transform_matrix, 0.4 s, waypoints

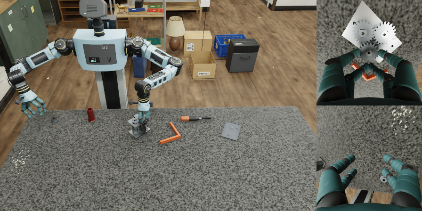R 504 -309 206, 23 28 -93, -12 -94 -32, 59, tips 19 -38 131, 19 38 131, -19 38 131, -19 -38 131. L 462 284 120, 1 3 -100, -99 16 -1, 36, tips 19 25 130, 19 -27 131, -19 -6 130, -19 4 130. Base. Camera 1596 346 1146, -77 1 -63, 2 100 0
right matrix: 0.964 -0.124 0.234 0.504 -0.189 -0.940 0.283 -0.309 0.185 -0.317 -0.930 0.206; gripper: 0.059; thumb: 0.019 -0.038 0.131; index: 0.019 0.038 0.131; middle: -0.019 0.038 0.131; ring: -0.019 -0.038 0.131
left matrix: -0.157 -0.987 0.014 0.462 -0.987 0.158 0.029 0.284 -0.031 -0.010 -0.999 0.120; gripper: 0.036; thumb: 0.019 0.025 0.130; index: 0.019 -0.027 0.131; middle: -0.019 -0.006 0.130; ring: -0.019 0.004 0.130
base: 0.000 0.000 0.000

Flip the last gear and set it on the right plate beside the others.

right matrix: 0.964 -0.124 0.234 0.503 -0.189 -0.940 0.283 -0.310 0.185 -0.318 -0.930 0.206; thumb: 0.019 -0.037 0.131
left matrix: -0.157 -0.987 0.015 0.462 -0.987 0.158 0.029 0.283 -0.031 -0.010 -0.999 0.124; gripper: 0.021; thumb: 0.018 0.002 0.121; index: 0.022 0.012 0.112; middle: -0.019 0.027 0.106; ring: -0.019 -0.030 0.105
